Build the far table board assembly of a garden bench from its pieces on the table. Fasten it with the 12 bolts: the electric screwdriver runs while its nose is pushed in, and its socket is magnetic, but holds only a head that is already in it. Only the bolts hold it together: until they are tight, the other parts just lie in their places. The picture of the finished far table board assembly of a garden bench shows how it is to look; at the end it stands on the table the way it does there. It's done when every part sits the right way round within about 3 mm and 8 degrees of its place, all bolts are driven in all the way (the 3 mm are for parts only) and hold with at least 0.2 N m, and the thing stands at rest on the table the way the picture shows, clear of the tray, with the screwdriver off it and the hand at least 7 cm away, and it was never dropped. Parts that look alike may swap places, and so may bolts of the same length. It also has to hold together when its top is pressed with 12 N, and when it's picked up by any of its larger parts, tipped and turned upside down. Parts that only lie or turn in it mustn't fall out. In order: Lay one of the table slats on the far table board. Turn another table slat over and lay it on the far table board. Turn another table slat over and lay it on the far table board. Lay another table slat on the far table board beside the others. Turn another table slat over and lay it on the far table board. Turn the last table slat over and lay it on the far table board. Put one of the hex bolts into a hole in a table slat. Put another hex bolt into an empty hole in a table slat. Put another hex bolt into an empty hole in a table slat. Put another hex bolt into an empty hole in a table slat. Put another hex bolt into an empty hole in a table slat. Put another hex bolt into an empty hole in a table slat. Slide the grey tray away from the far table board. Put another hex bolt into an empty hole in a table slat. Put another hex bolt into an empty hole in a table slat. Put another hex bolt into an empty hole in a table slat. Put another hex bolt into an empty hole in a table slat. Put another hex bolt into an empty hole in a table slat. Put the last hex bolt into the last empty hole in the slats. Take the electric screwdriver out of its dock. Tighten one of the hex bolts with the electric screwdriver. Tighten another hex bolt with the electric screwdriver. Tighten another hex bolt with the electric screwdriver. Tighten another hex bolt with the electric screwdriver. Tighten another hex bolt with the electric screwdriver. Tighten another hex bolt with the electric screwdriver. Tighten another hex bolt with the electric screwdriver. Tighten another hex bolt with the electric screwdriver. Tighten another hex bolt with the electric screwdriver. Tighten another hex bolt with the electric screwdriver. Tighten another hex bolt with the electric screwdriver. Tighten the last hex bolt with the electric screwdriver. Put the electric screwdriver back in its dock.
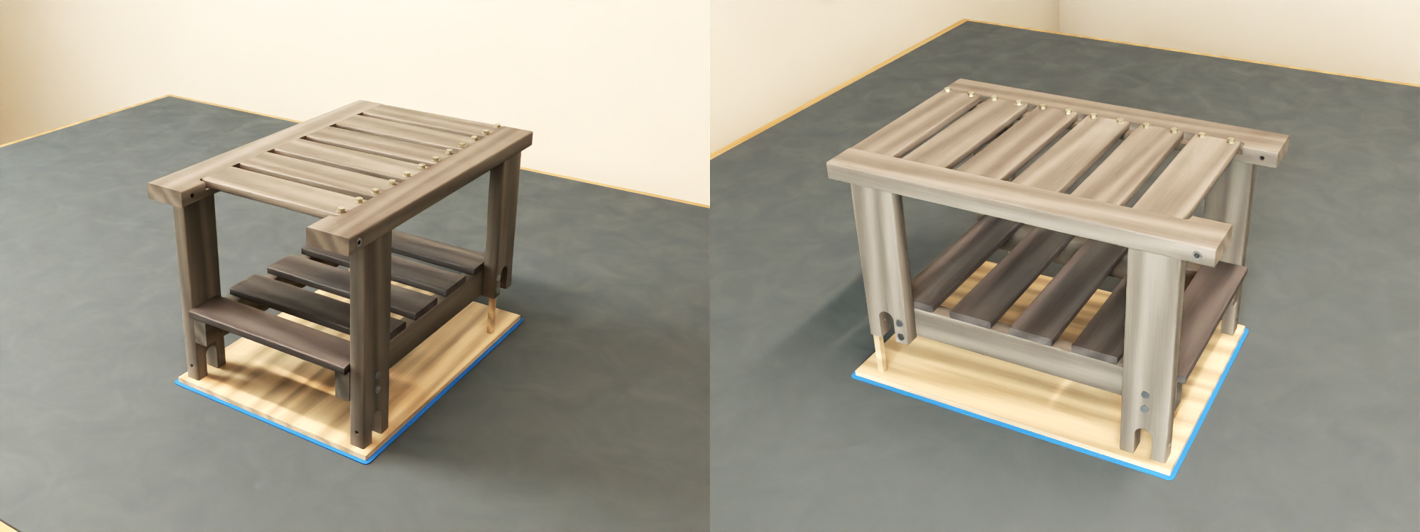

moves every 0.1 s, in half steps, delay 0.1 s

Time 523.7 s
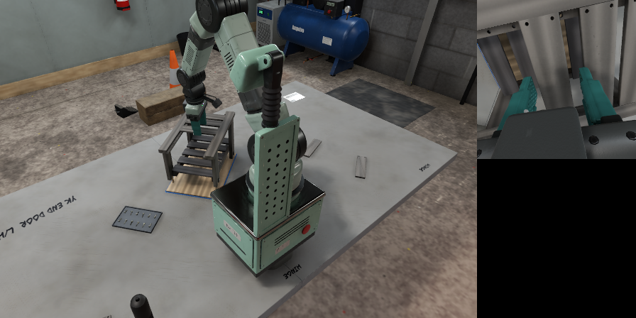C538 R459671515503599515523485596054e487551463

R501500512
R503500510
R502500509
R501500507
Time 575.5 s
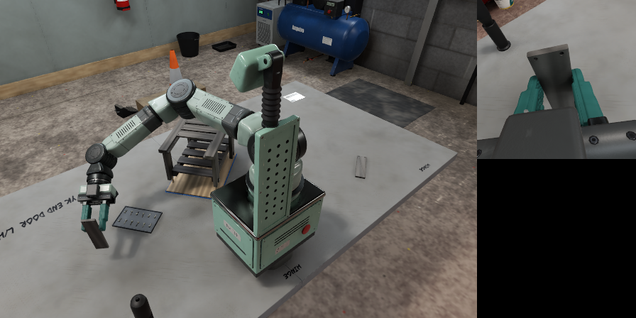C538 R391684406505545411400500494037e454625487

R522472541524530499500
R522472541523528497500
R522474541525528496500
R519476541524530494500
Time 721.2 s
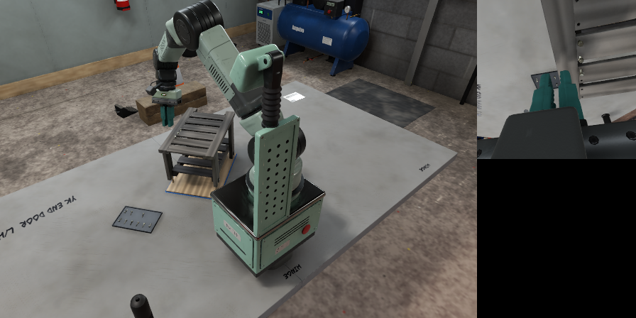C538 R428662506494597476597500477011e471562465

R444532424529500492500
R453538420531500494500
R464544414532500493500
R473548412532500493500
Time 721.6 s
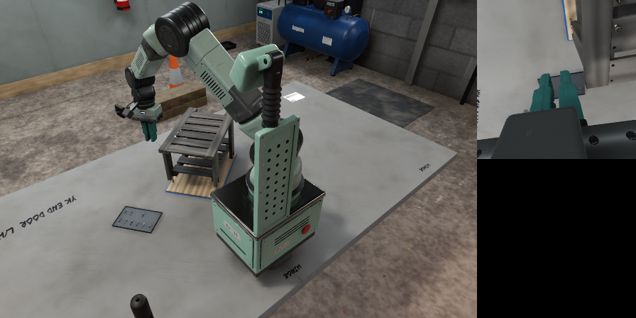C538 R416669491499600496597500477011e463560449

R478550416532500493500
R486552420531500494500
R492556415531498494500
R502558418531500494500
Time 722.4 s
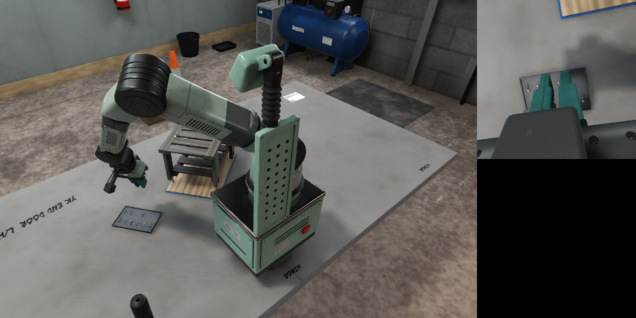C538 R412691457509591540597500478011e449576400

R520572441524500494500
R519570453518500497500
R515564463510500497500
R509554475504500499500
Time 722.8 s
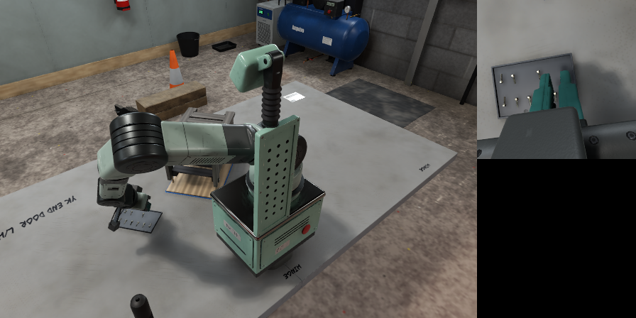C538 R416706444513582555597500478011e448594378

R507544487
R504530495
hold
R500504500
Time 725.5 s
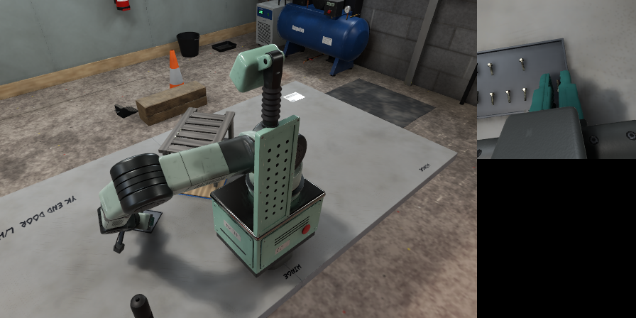C538 R417717441517575565598496479011e449610370

R499508498517498489500
R499508498517498489500
R497506500517498489500
R498506501
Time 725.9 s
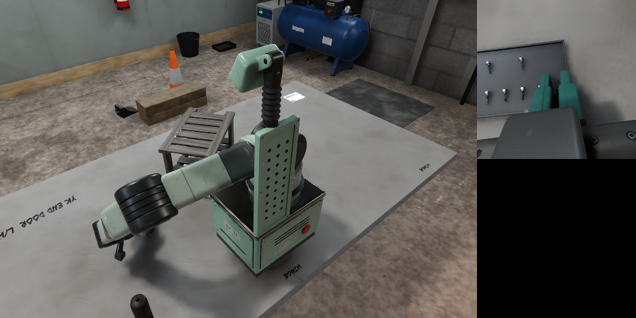C538 R417718441521565573597492479011e450619366

R500506500
hold
R500500500
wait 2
R500500500
hold
R500500500500500500489
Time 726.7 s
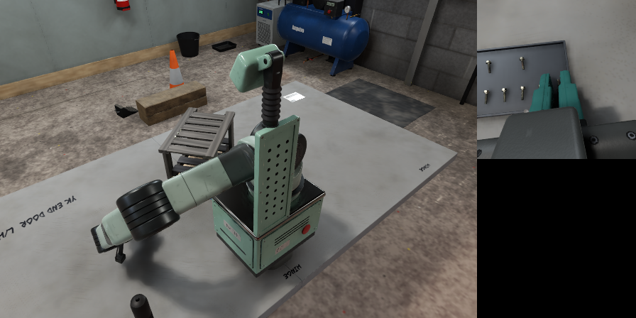C538 R417719441522562575597490480011e451623365

hold
hold
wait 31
R500498500
R498488501
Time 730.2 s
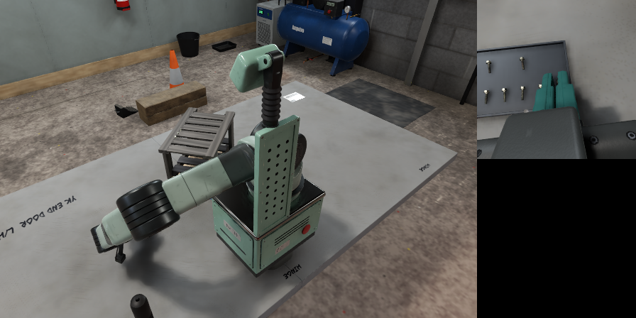C538 R417719441522562575597490480006e451623365

R498474504
R494454512498500501500
R493440523494500502500
R485428539487502503500
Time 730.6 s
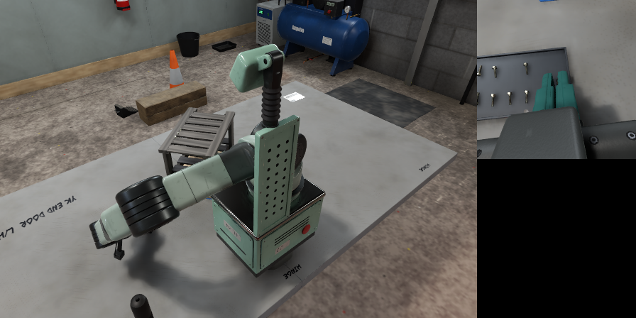C538 R416714442521563575598491480006e451618365

R478424550481504505500
R477426561475504507500
R479430567469504509500
R482434572466504511500
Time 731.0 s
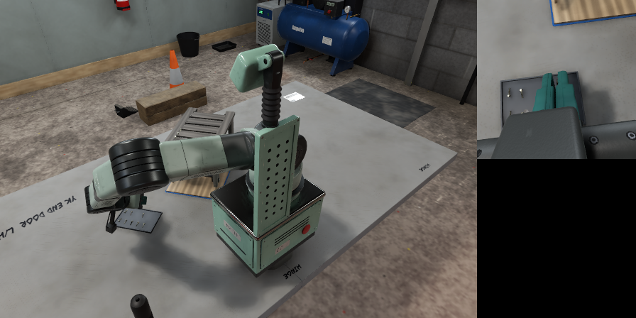C538 R412699451521573566597491479006e447599377

R485440572466504511500
R491446580465502510500
R498454582465502510500
R506454584463504511500
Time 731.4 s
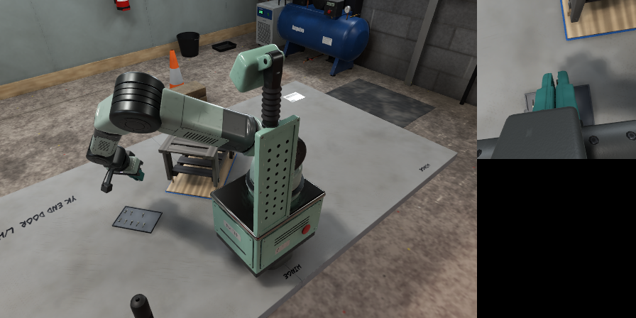C538 R409686467516588545597493479006e446579402

R515452582463504511500
R521454582466502511500
R523458586466502511500
R531462582465502510500
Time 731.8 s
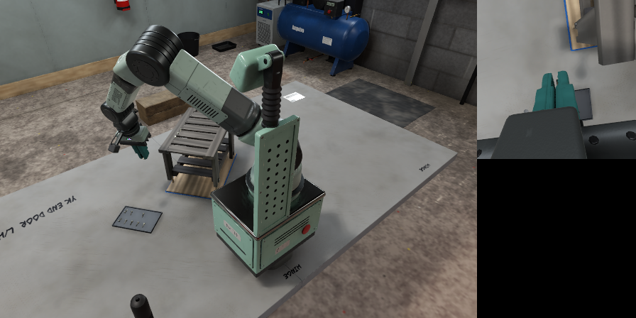C538 R412676484510597521597495478006e453566430

R537462577465502510500
R541464579464502513500
R543468578464502513500
R553470578465502510500
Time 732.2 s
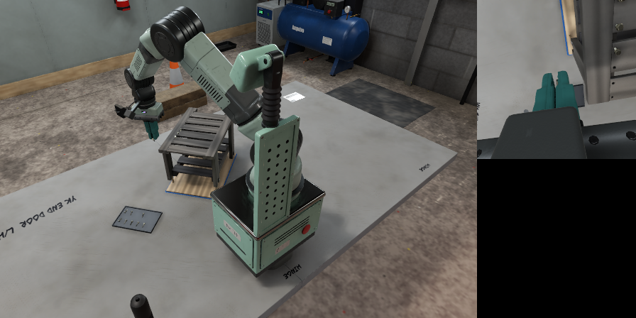C538 R419668501502600496598497478006e462563453

R564476572467502510500
R569488560473502508500
R569498550482500506500
R562510538490500503500
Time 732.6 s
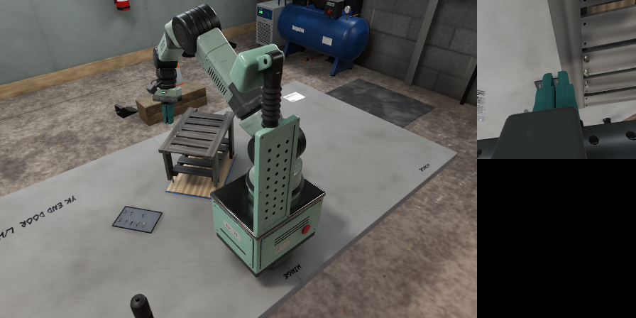C538 R431663515495596473597499477006e471566471

R552516528494500502500
R531520514497500500500
R516518508
R504512502
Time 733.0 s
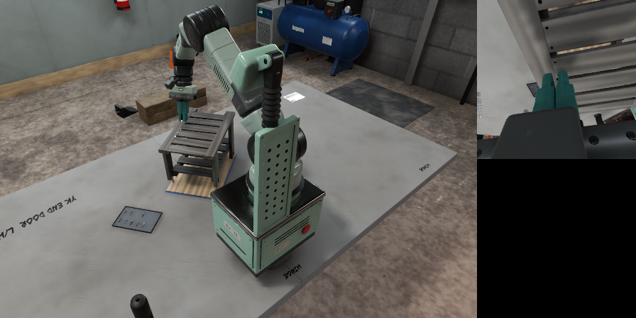C538 R442666522493594468597500477006e475568477

hold
hold
hold
hold
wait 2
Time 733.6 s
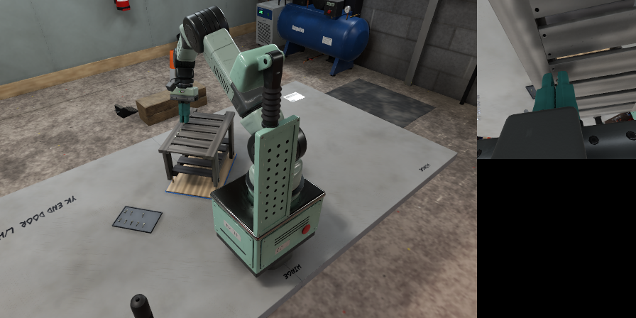C538 R443667522493595468597499477006e475568478

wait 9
R499500496
R497500492
R495500491
R495504491
R497508492
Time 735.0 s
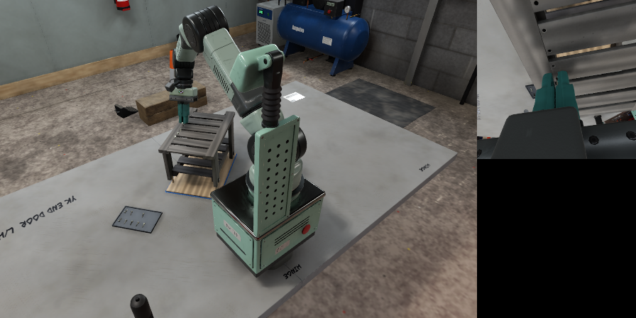C538 R442667520493595468597499477006e475568477

R499508496
R499506498
R500506500
R501506502
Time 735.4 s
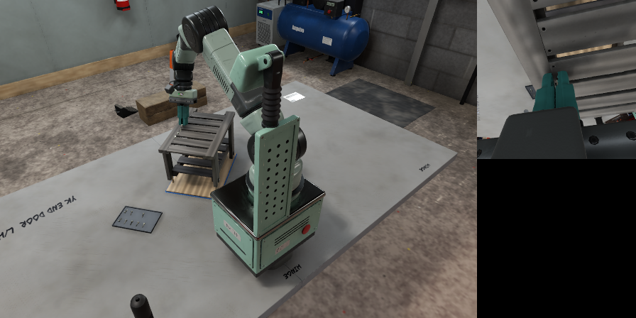C538 R442669520493595468597499477006e475568477

R501504502
hold
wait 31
R500500500500500500514
R500500500500500500506
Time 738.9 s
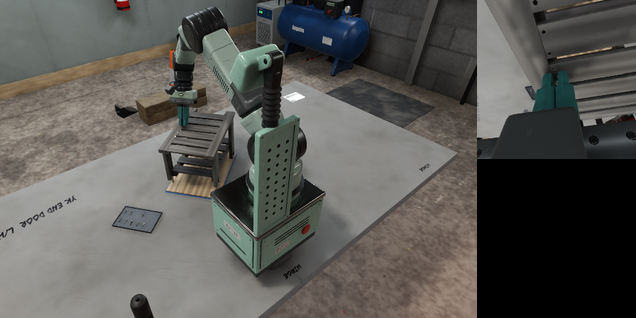C538 R442669520493595468597499477006e474569477

hold
hold
R500498500
R500488500
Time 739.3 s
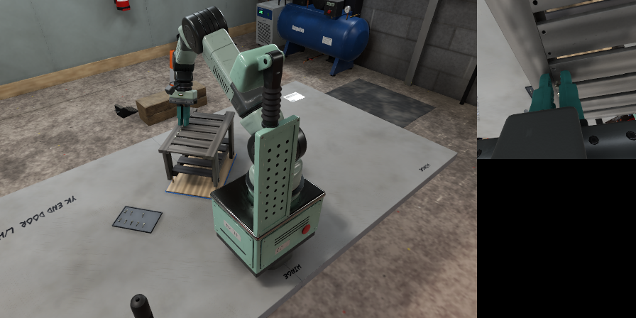C538 R442669520493595468597499477012e474569477

R498474497
R485468481
R472472464503500500500
R456478440509500498500
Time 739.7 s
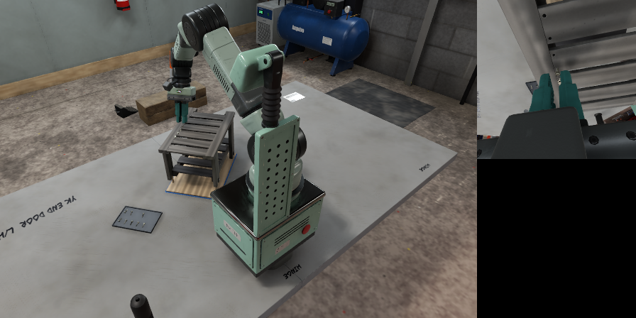C538 R440665517493595468597499477012e475566475

R445482426515502496500
R438492419521502494500
R438504424527502492500
R436514423531502491500
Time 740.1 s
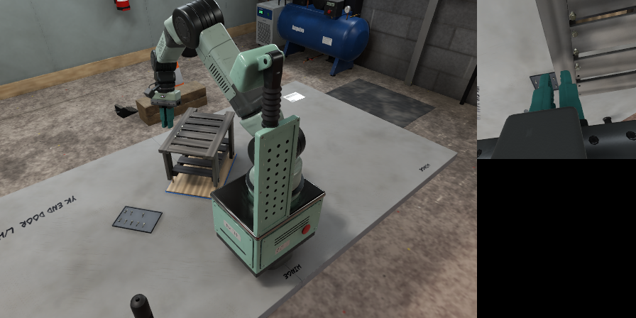C538 R429662503496598480597499476012e472559462

R435520426532504493500
R439528428531504494500
R440534425532502493500
R444542427531502491500
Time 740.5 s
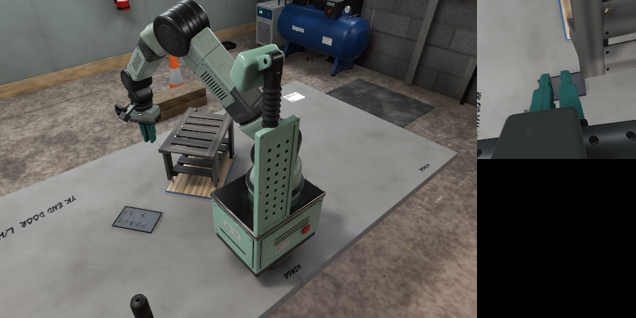C538 R416667487501600502596500474012e465558445

R445546429531504491500
R449554434531504491500
R450558435531502491500
R455564441531502491500
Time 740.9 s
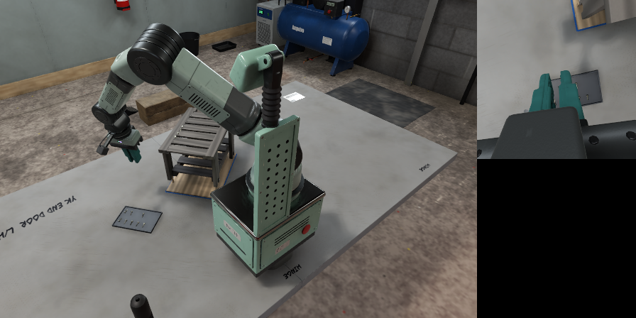C538 R405677473508597524596499471012e453566426

R460570445531504491500
R467578454531504491500
R469586460529502492500
R474586472525502493500
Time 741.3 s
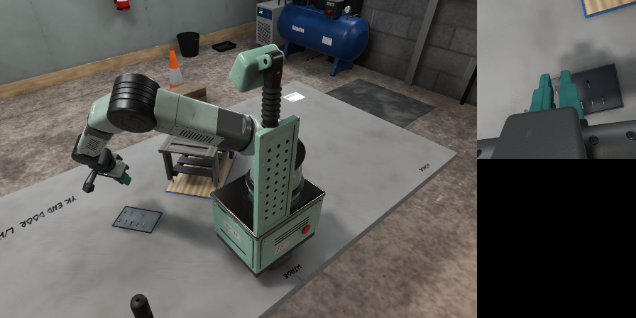C538 R396692462515588545595499469012e442585406

R479588476521502494500
R485578484512500496500
R491566489506500498500
R494548495503500500500
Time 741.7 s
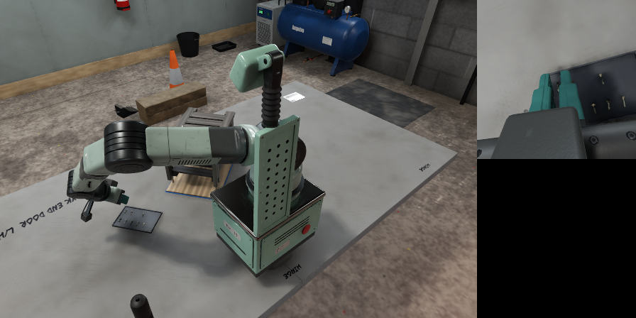C538 R392709458519581555595499468012e436606396

R496534495
R499518498
hold
hold
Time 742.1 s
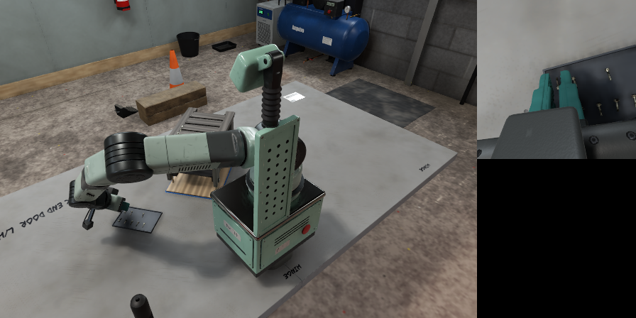C538 R392715457519581556595500468012e435613396

hold
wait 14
R500500500502500499500
R500504500508500501500
R500508500516500501500
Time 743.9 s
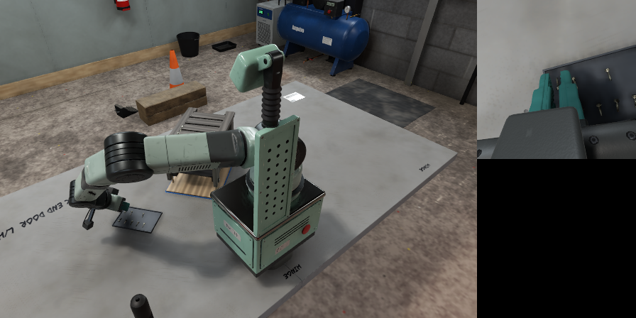C538 R392715457519581556595500468012e435613396

R500510500518500501500
R498508501520500502500
R500508500521500501500
R500508500521500501500
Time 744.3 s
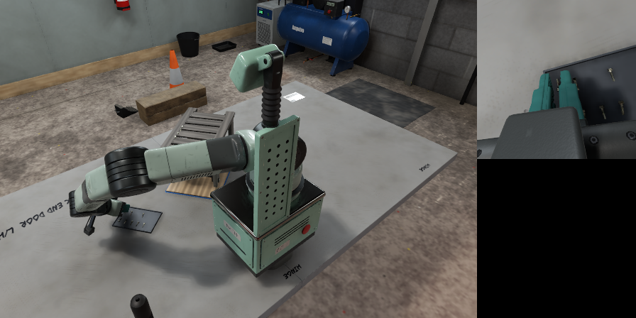C538 R392717457518573565595505468012e436620390

R501508502522500503500
R501506502520500502500
R500508500
hold
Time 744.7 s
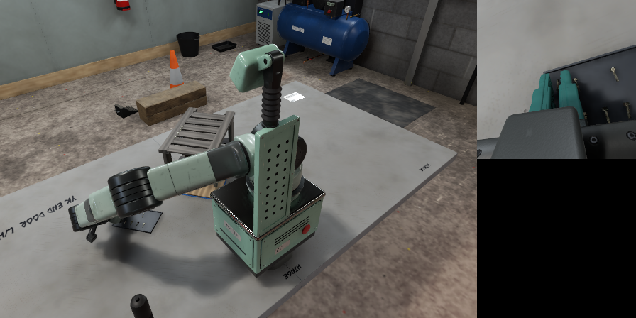C538 R392719457517563576595511469012e438630384

R500500500
hold
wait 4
R500500500500500500488
hold
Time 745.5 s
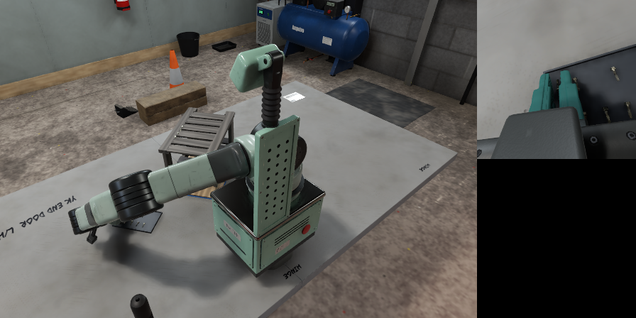C538 R392719457517562576595511469012e438631384

hold
hold
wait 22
R500496500
R500486500
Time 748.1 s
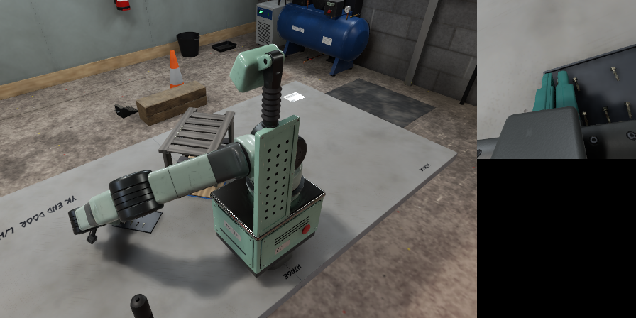C538 R392719457517562576595511469006e438631384

R502466503
R506442508497500500500
R507426512491500502500
R511414517484500505500
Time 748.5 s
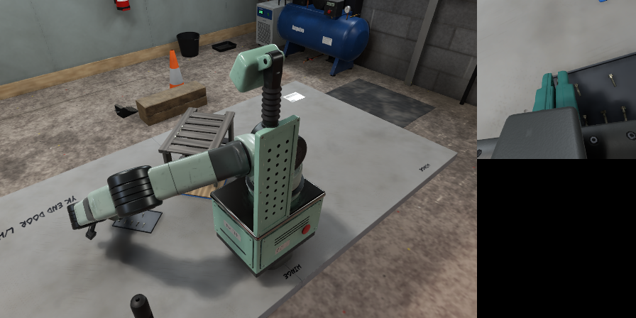C538 R392712458517563576595511469006e439625383

R518410524476498506500
R529412531472498506500
R536418540468498507500
R535426549465500510500
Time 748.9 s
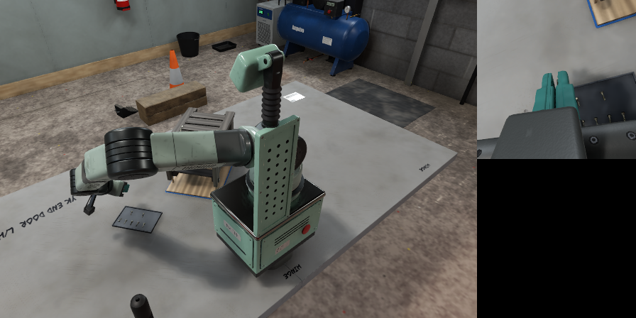C538 R396694463513574566595510469006e441600388

R536432553463500508500
R540434558463498508500
R544444560466498509500
R549446566465500510500
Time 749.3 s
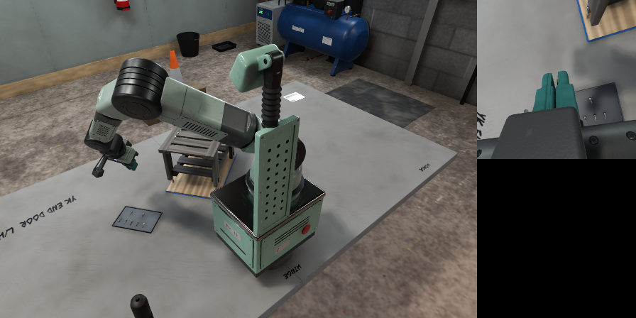C538 R404680473508589545594508468006e448574408

R553452568465500510500
R555458568465500510500
R558462572465500510500
R557466570463498508500
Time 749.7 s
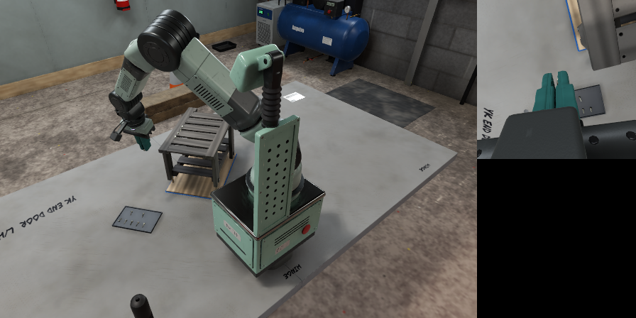C538 R415670487501598521594507466006e460559433

R551472569465498510500
R550478575463500511500
R553486578465500510500
R554492580466500509500
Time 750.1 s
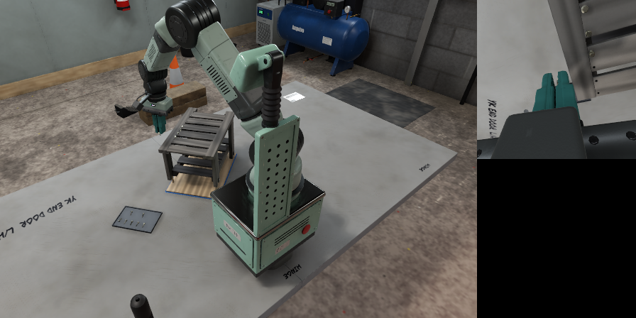C538 R426663502494600495594504466006e471556455

R554498580471500508500
R553504575475500507500
R547510564484500505500
R539514553492502503500
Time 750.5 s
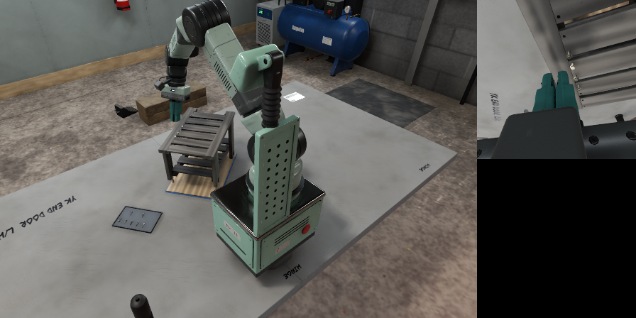C538 R437662518488596474594502465006e477563473

R529516538496500501500
R520518525
R511516514500500500500
hold
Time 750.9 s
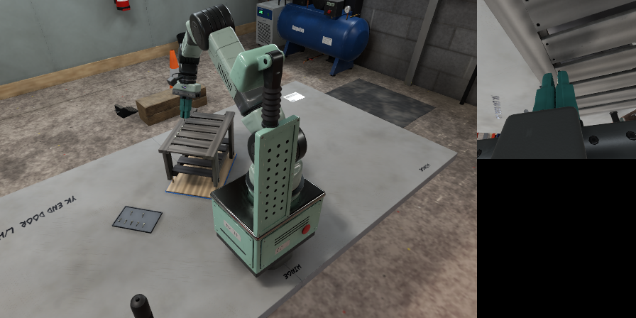C538 R443665527487594469594502465006e479568481

hold
hold
hold
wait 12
R499504496
